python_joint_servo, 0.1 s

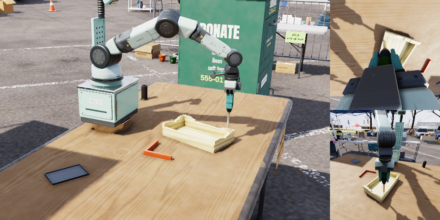R joints 5 57 28 72 -29 57 19, 592 82 182, 0 0 -100, 16 -99 0, 33. Camera 987 -1631 770, -37 87 -34, 92 39 2
arm.servo_j([0.079, 0.994, 0.495, 1.264, -0.499, 0.995, 0.333])
arm.gripper.move(0.033)

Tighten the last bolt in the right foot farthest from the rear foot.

arm.servo_j([0.079, 0.996, 0.494, 1.261, -0.499, 0.996, 0.333])
arm.gripper.move(0.000)
